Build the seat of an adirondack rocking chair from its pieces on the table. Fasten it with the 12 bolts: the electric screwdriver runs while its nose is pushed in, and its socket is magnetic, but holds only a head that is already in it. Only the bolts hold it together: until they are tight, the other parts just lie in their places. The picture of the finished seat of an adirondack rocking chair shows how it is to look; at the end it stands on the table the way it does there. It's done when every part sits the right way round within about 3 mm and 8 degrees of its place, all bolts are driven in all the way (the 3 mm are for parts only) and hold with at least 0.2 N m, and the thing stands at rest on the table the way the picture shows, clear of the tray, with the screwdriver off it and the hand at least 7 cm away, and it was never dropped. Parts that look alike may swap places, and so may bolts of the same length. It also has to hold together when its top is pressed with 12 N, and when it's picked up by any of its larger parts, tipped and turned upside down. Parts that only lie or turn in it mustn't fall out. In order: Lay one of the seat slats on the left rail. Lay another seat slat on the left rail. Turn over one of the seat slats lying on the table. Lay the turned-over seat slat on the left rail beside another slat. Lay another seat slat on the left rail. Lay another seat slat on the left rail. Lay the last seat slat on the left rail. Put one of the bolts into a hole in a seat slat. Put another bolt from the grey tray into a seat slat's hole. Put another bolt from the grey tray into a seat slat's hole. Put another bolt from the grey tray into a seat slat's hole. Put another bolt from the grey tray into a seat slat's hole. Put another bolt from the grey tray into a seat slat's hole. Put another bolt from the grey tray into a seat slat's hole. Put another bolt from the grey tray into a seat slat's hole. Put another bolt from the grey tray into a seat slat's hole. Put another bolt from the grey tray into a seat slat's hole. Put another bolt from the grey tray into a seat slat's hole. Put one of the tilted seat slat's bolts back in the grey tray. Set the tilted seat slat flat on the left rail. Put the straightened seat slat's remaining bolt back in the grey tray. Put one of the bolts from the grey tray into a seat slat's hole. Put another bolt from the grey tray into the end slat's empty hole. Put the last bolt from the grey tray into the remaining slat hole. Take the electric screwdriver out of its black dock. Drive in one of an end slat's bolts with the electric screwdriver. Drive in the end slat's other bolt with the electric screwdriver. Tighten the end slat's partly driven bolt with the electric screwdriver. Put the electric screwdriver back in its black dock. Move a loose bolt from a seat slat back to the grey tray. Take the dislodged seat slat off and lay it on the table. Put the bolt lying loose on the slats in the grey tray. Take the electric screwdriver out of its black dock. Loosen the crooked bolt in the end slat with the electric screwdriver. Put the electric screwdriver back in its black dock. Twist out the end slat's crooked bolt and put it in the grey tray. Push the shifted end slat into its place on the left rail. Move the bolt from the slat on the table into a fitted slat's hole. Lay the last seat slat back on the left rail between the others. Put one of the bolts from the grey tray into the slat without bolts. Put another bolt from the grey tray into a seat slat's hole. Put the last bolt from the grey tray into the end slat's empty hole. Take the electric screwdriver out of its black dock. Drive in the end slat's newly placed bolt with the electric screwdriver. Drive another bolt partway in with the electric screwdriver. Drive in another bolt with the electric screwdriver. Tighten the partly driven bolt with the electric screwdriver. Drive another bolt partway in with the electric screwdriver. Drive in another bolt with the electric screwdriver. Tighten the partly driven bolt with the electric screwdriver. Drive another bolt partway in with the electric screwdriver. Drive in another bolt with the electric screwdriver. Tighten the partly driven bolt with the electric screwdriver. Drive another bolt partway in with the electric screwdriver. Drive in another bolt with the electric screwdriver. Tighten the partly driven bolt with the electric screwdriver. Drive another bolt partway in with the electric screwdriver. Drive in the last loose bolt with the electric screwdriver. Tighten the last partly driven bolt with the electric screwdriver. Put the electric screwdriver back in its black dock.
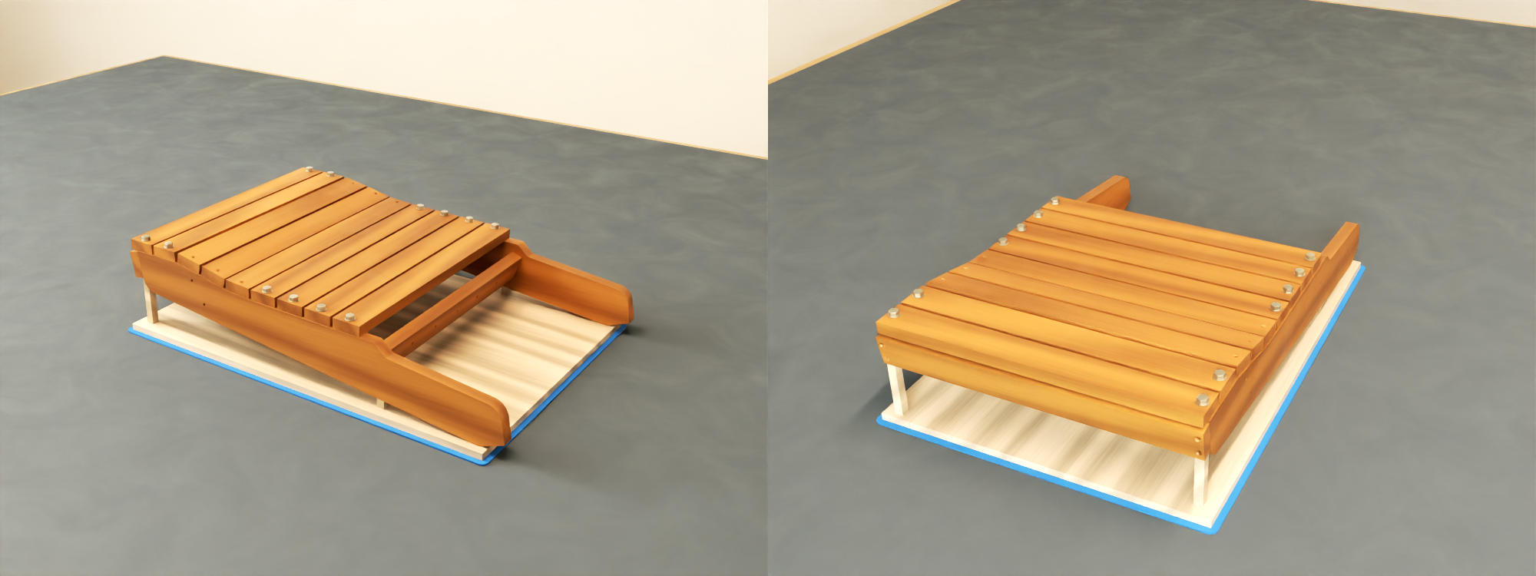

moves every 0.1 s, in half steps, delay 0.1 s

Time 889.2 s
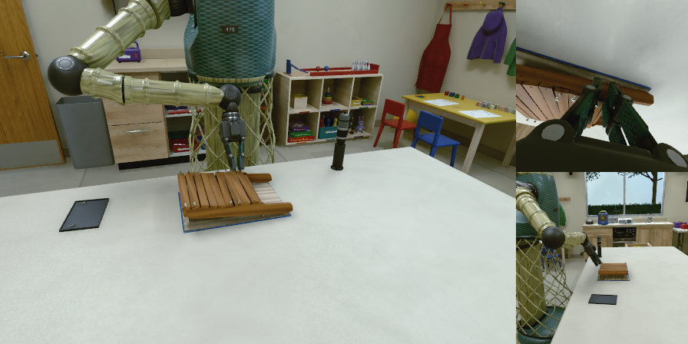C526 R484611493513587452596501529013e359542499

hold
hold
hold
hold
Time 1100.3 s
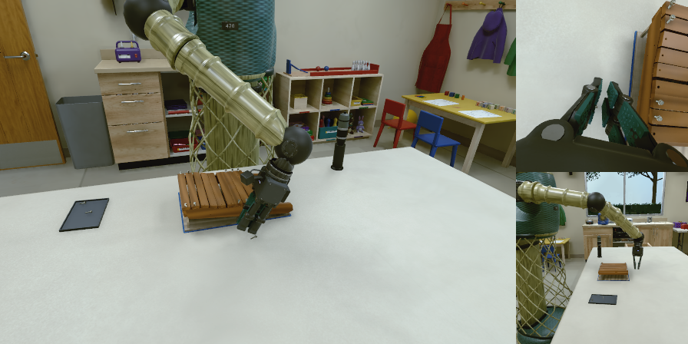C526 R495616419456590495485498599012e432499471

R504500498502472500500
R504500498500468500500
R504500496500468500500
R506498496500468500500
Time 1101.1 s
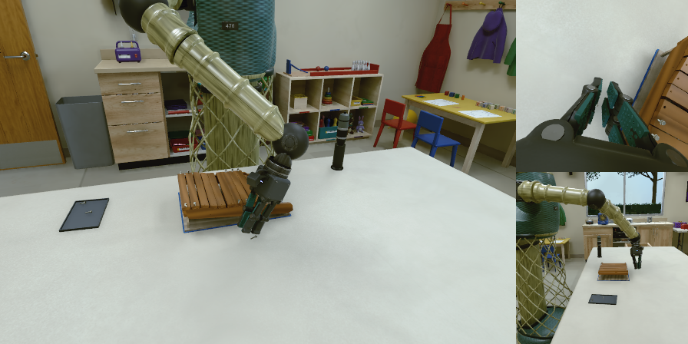C526 R497616417461590480451498587012e430495471

hold
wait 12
R500500500498500502500
R504504502493498512500
R506506504489498521500
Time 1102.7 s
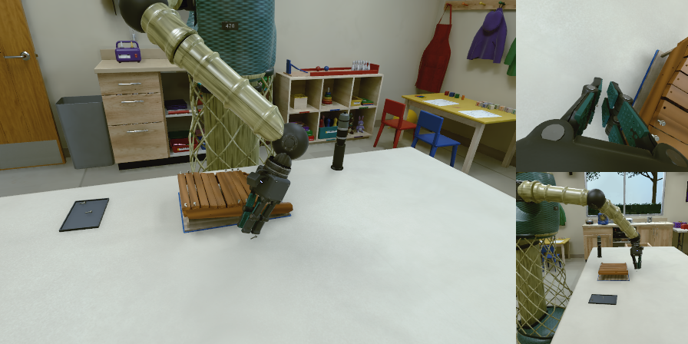C526 R497616417460590480451498587012e431495471

R510506505486498527500
R508506503484498529500
R508508505482500529500
R506508506484500529500
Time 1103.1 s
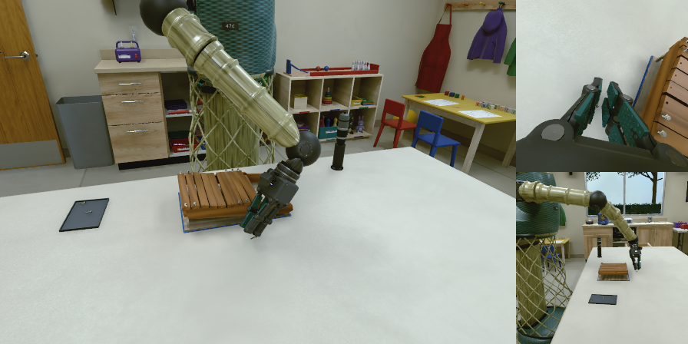C526 R498618418445579471450497587012e443497473

R508506505486498527500
R508506503487498521500
R504506502491500513500
R502506500
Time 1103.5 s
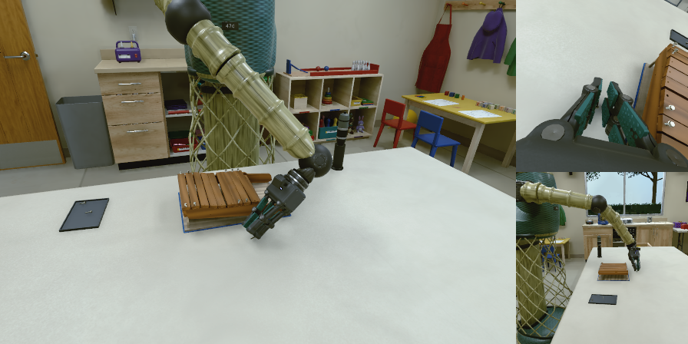C526 R499619419432564463450497587012e456503477

R500506502
R500504502
R500502500
hold
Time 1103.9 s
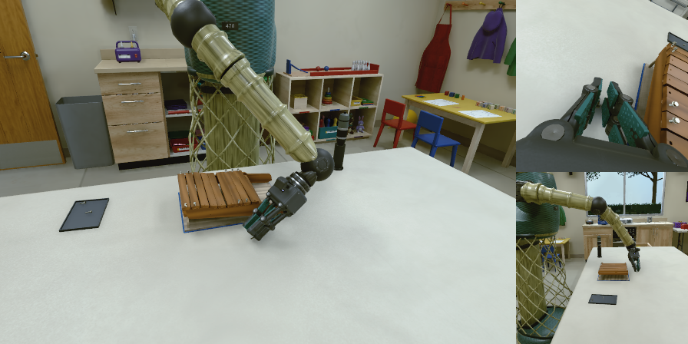C526 R500620419431562462451498587012e458505478

hold
R500502500500500500488
hold
hold
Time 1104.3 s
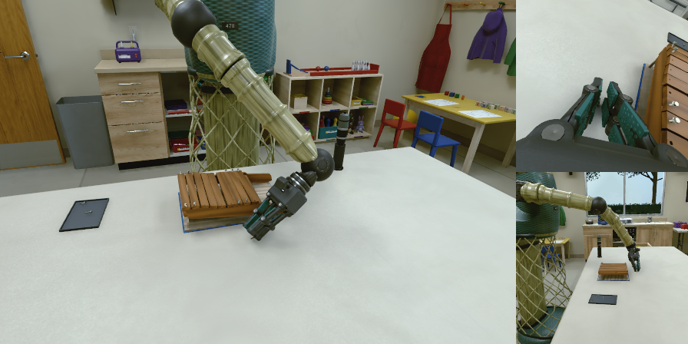C526 R500620419431561462451498587007e458505479

hold
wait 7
R500486500
R500466500
R500442500
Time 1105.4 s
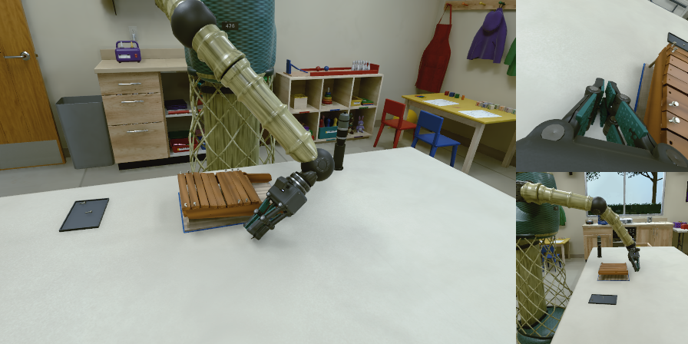C526 R500619419431561462450498587006e458504478

R500424500
R498418500502500500500
R498422500504500500500
R494444500518496501500
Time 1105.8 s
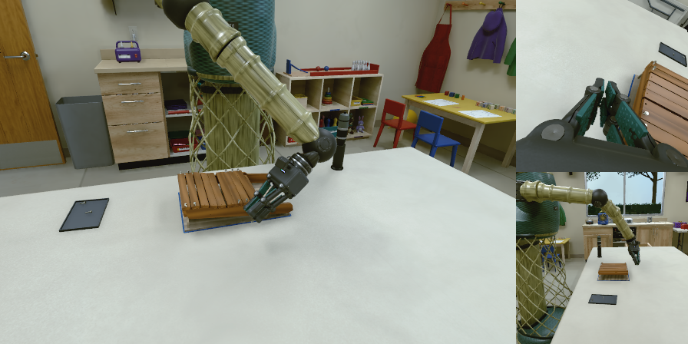C526 R500605419431562462450498586006e454491475

R490464503538490500500
R486482505552484497500
R484490507558480494500
R482494507558478492500
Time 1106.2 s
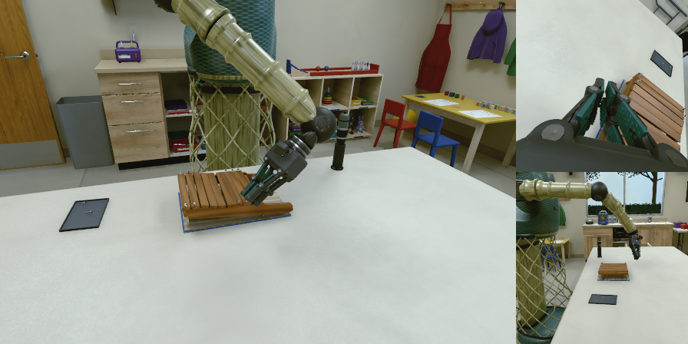C526 R498596419434570473444478580006e447483472

R482494505557476488500
R480498507557474484500
R480500507555474483500
R480504507553472481500
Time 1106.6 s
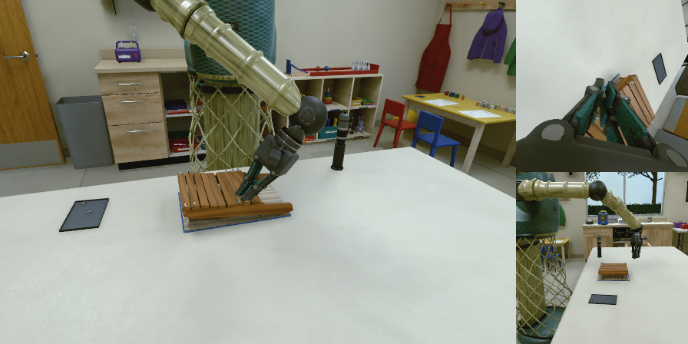C526 R494595421444582494428455553006e435483470

R482506507553470477500
R482508507551470475500
R482508507548470471500
R486512507546470467500
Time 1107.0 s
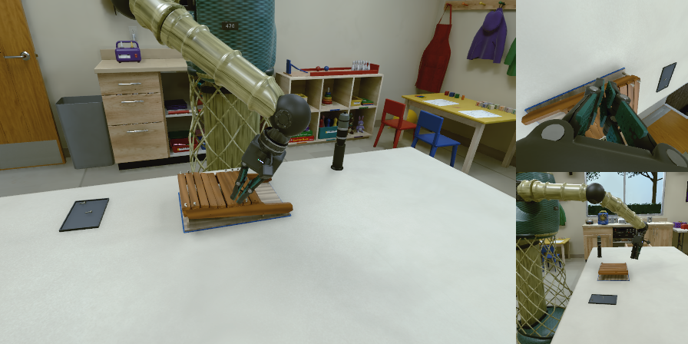C526 R490596423457588517413454517006e425488469

R488514505542470465500
R490518505540470463500
R492518504538470462500
R496524504532474466500
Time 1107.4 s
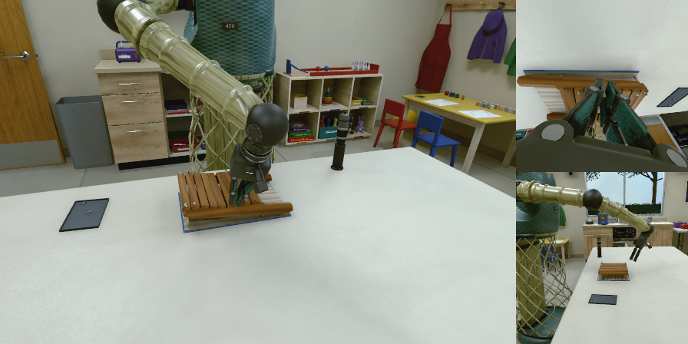C526 R488598424473589538404478484006e417497470

R496528504524480472500
R498532504513490483500
R498532502504496494500
R500522502
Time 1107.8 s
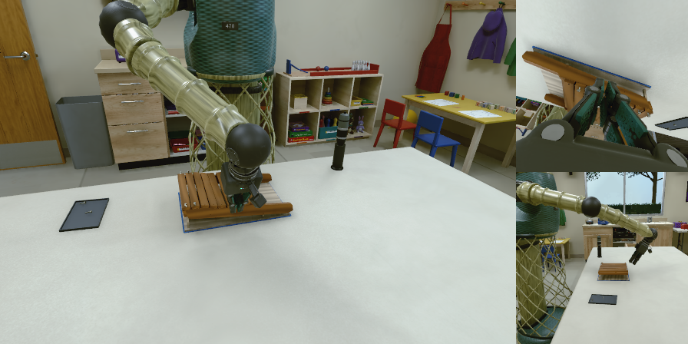C526 R487603424484585551405502468006e416507472

R500508500
hold
hold
hold
hold
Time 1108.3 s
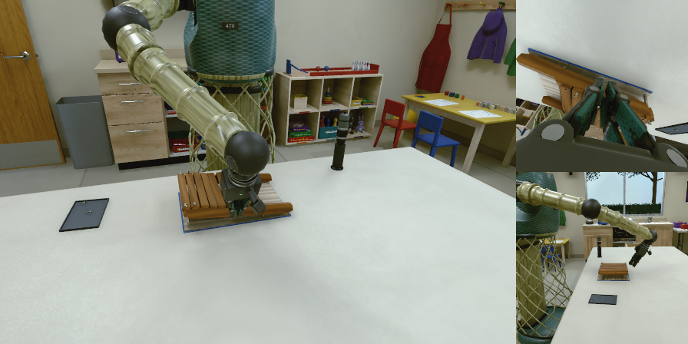C526 R487607425485585551406503467006e417509472

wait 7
R500500502
R498500508
R497502514
R497502516
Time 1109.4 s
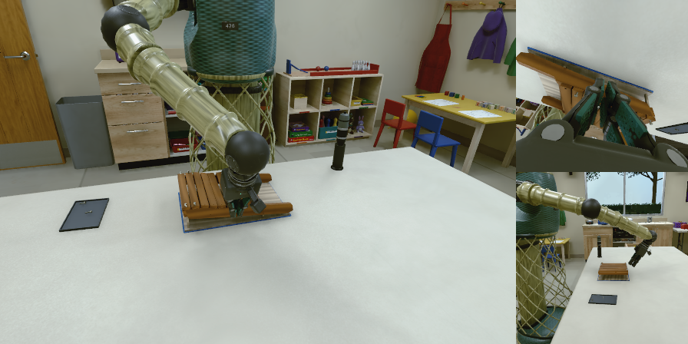C526 R487607426485585551406503467006e416509472

R497502514
R499502512
R499502510
hold
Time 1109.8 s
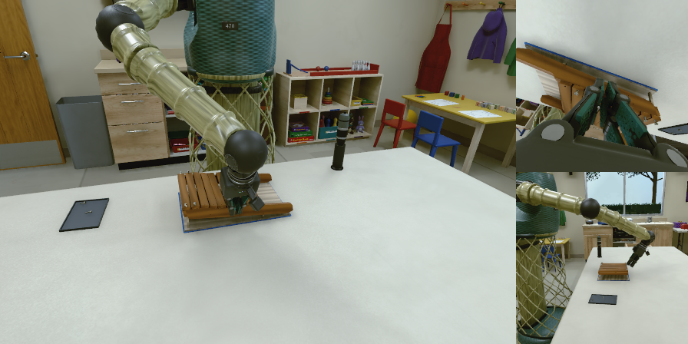C526 R486608429485585551406503467006e413508472

R498500502
hold
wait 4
R500500502
hold
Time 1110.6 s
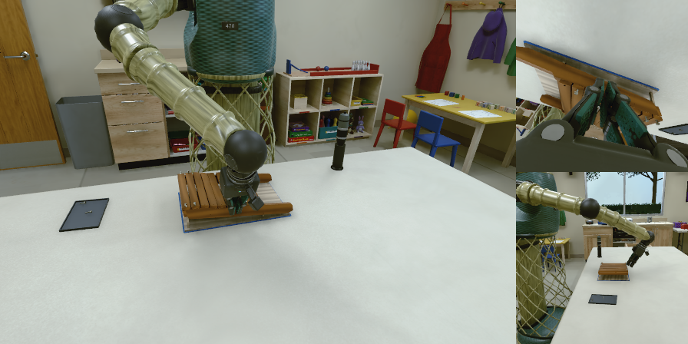C526 R486608429485585551406503467006e413508472

R500502502
hold
R500504500
R500504500
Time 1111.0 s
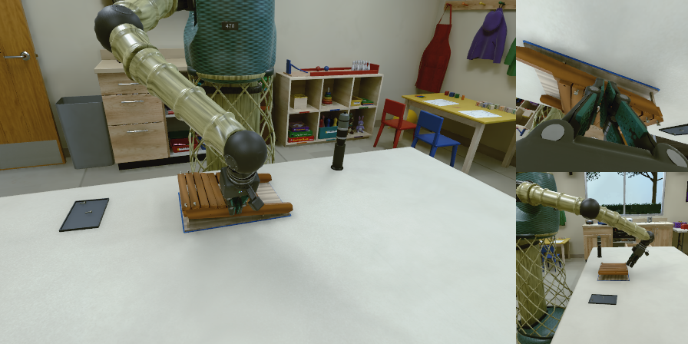C526 R486609429485585551406503467006e412509472

R500504502
R498506500
hold
R502500500
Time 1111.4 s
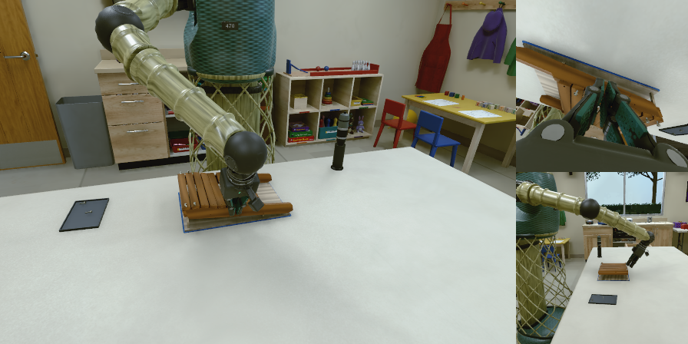C526 R486609429485585551406503467006e413509472

hold
R502500502
hold
hold
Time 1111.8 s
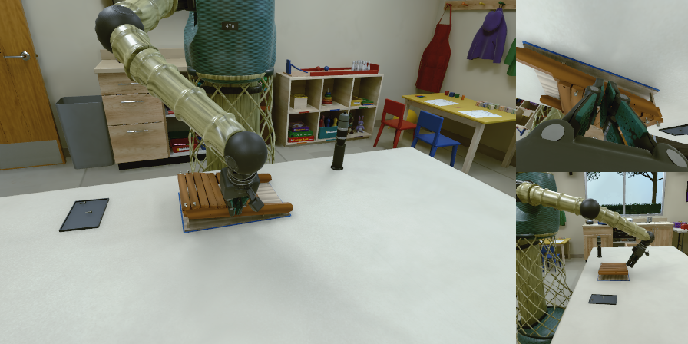C526 R486609429485585551406503467006e413509472

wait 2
R500498500
R500482502
R500462500
R502452498494504506500
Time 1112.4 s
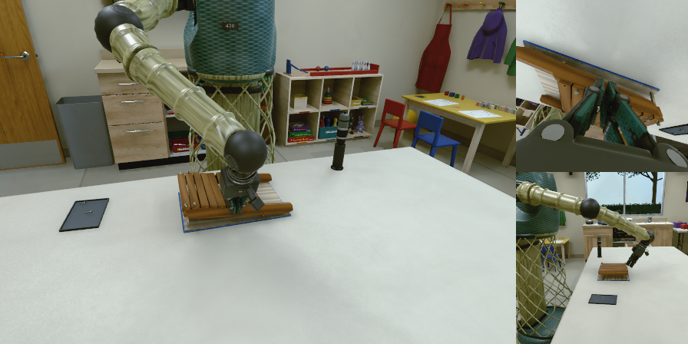C526 R486608430485585551406503467006e412508472

R504454498489510515500
R508466498478520527500
R510472493466528538500
R511478491460530541500
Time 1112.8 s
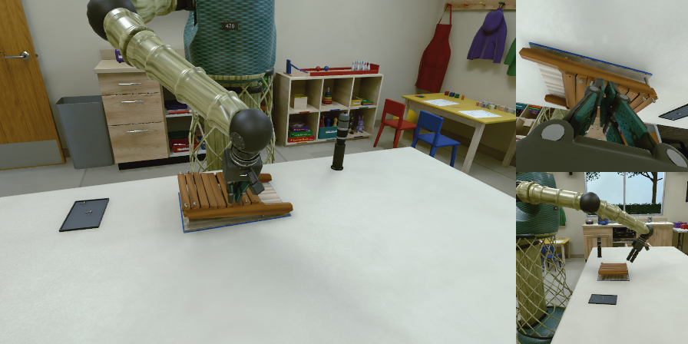C526 R486599429479587544404489476006e411499471

R511480491458532539500
R513480491454532535500
R515482489452532533500
R517484489452530529500
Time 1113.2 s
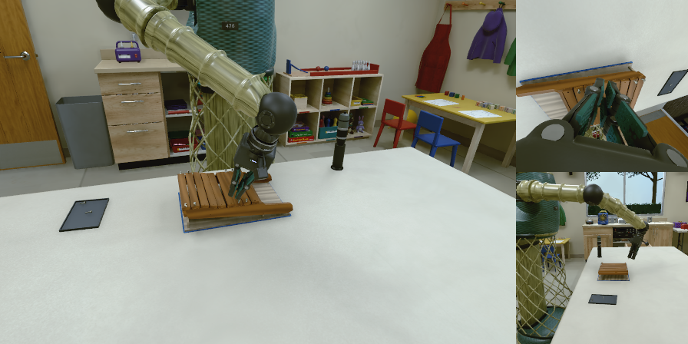C526 R488594427462589523409459507006e419488469

R517486487450530527500
R517486487445530523500
R519488489443530520500
R519490489443528516500
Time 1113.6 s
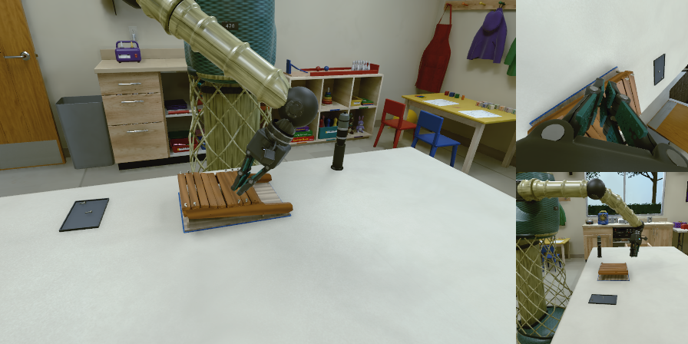C526 R492591424446584501424452544006e430481470

R519492489441526514500
R519492487439524512500
R521494487440522508500
R521504489444518503500
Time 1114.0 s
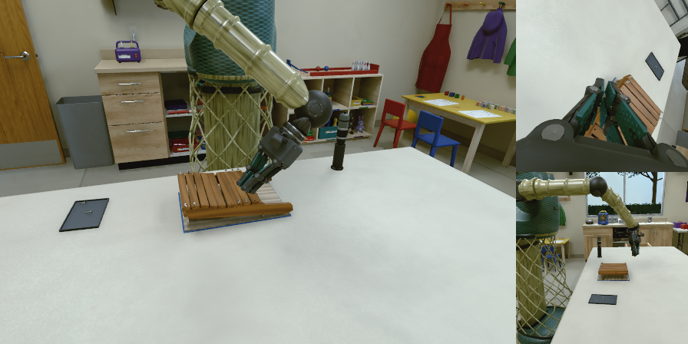C526 R496589421436573477441472576006e443477471

R519518491452514503500
R512546493472508502500
R506570498
R502588500
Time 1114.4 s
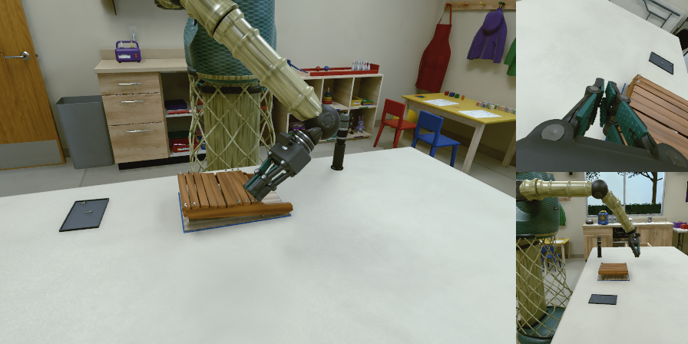C526 R500594419431561462450497587006e453481474

R502592502
R502578502
R502554502
R500526500
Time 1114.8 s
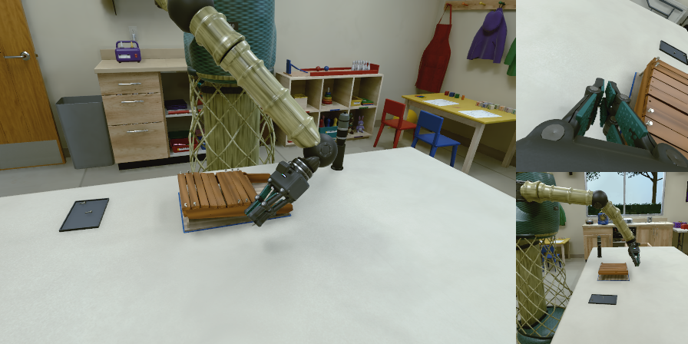C526 R500610419430561462451498587006e458496477

R498508502
hold
hold
R500500500
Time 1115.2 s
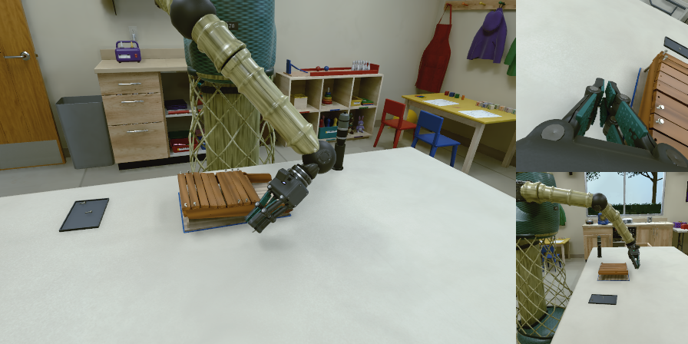C526 R500615419431561462450498587006e458499477

R498502500
R498506500
R496510500
R498510500
R500510500
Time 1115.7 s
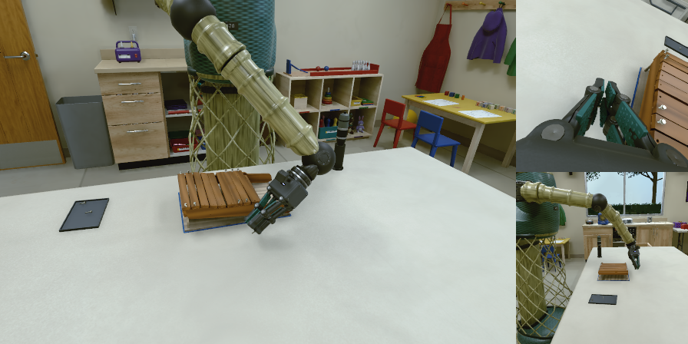C526 R500616419431562462450498587006e458500478

R500512500
R500512502
R500510500
R502510500
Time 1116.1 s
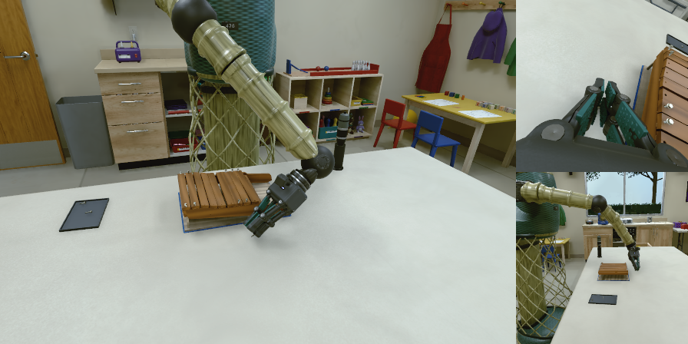C526 R500619419431561462450498587006e459502478

R502508500
hold
R500500500
hold
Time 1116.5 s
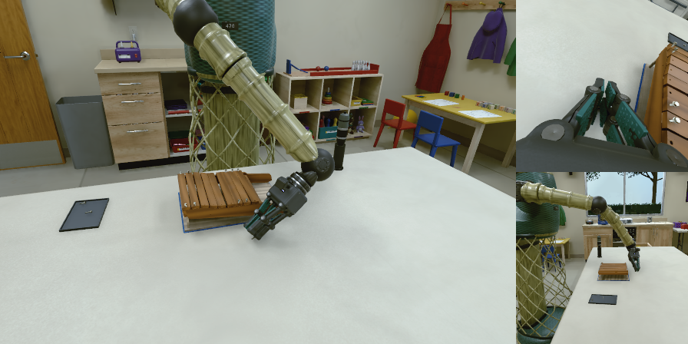C526 R500620419431561462450498587006e460504479

hold
R500500500500500500514
R500500500500500500507
hold
R500500500
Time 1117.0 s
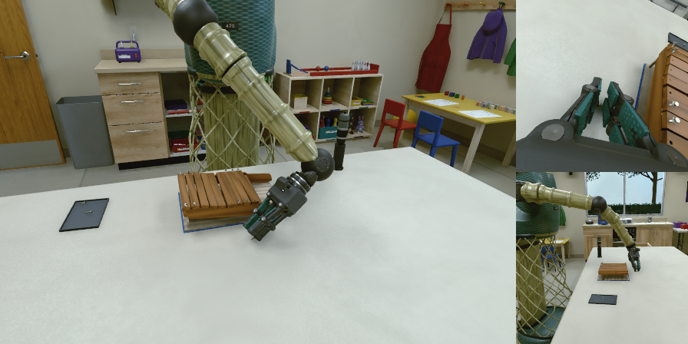C526 R500620419431562462450498587013e459503479

hold
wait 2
R500492500
R500480500
R500472500
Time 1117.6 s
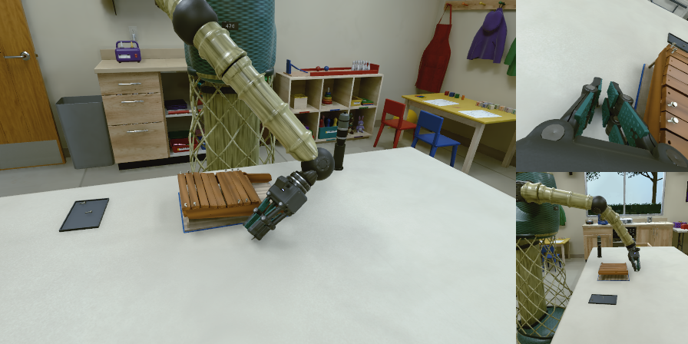C526 R500619419431562462450498587013e459503479

R500474500
R498484500
hold
hold
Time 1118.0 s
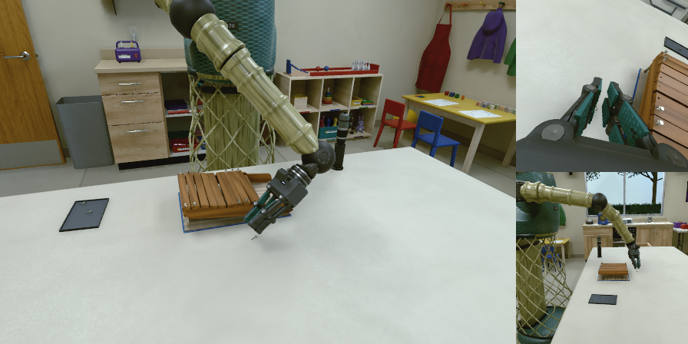C526 R500615419431562462450498587013e458499477

hold
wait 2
R500498500
R500482502
R500462502
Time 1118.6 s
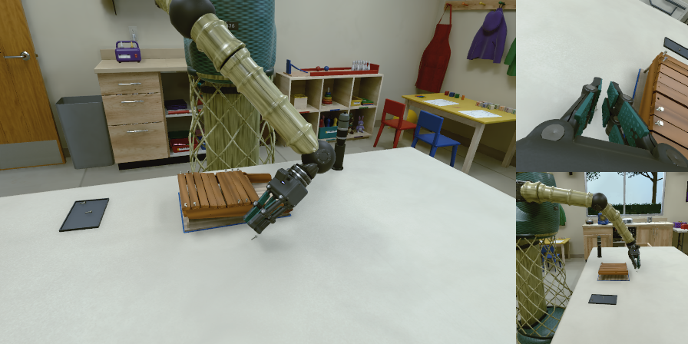C526 R500614419431562462450498587013e458499477

R500438500
R502422500
R502426500503502492500
R498442500509502485500
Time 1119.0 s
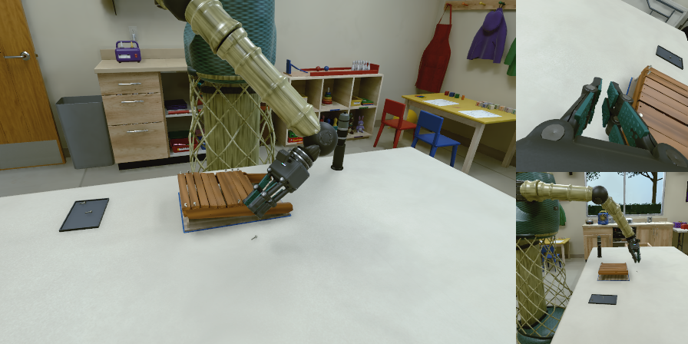C526 R500600419432562462450498586013e455488475

R492458495515502477500
R487470491518502471503
R485496491520502467503
R486522493520502467503
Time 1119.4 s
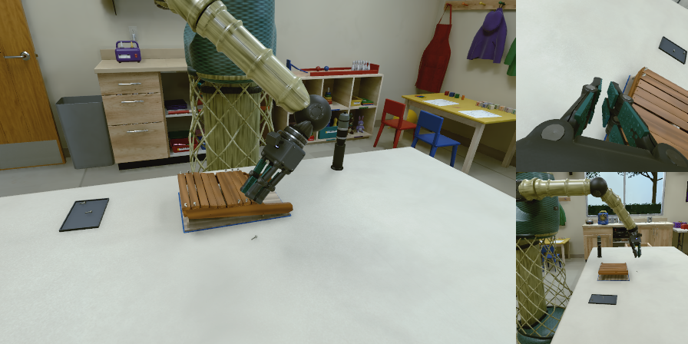C526 R499593418442575469450498587013e442478471

R490542497516502471496
R496550498513500477500e450542495
R500568502507500486500
R500580502
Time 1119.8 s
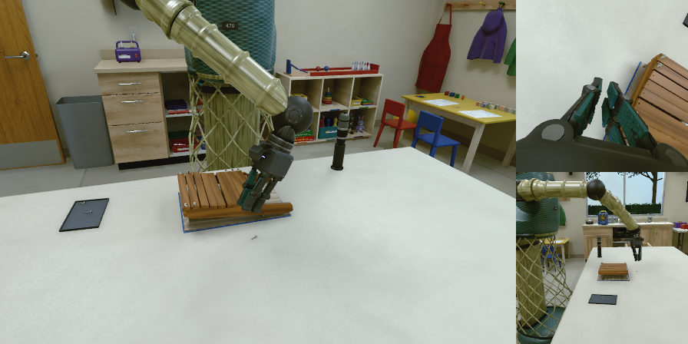C526 R497600417459589479451498587012e429482469

R500574502
R500554500
R500528500
hold
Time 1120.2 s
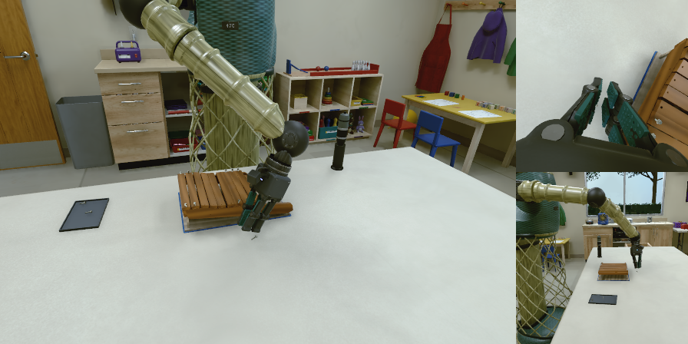C526 R497615417461590480451498587012e431493470

R500500500
hold
hold
hold
hold
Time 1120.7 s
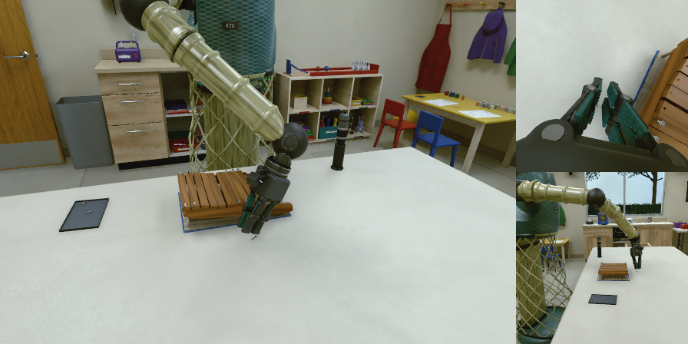C526 R497616417461590480451498587012e431494471

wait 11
R502500500500498500500
R504500500496488506500
R506502502495480510500
R508502502493476512500
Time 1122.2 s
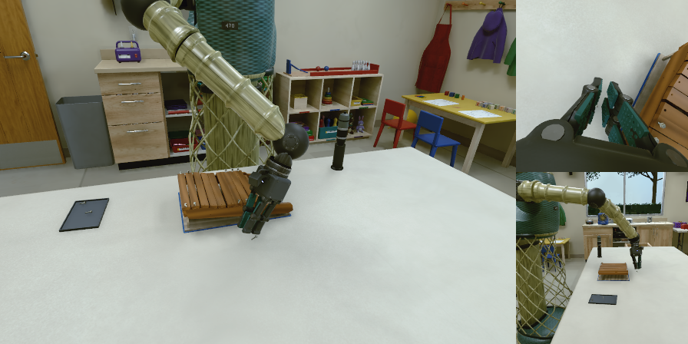C526 R497616417460589477448498585012e432494471

R506504500491478513500
R506506502485486519500
R506508506481494523500
R508508507480498525500
